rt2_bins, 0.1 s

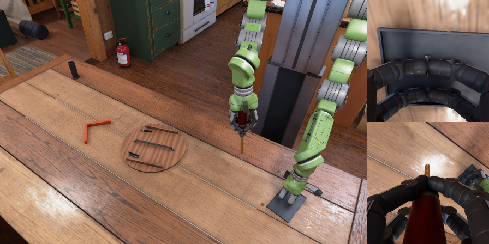R 524 -18 1048, -2 13 -99, -56 82 12, 0, tips 20 -5 145, 18 7 145, -18 7 145, -18 -10 146. L 510 222 762, 0 -1 -100, 99 -17 0, 0, tips 19 6 131, 18 -8 131, -18 -7 131, -18 7 131. Base. Camera 1223 194 1710, -61 -41 -68, -56 83 0

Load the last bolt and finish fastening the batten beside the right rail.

0 128 128 128 128 128 128 255 128 128 128 128 128 128 128 128 128 128 128 128 128 128 128 128 128 128 255 128 130 127 128 126 127 128 128 128 128 130 127 128 128 128
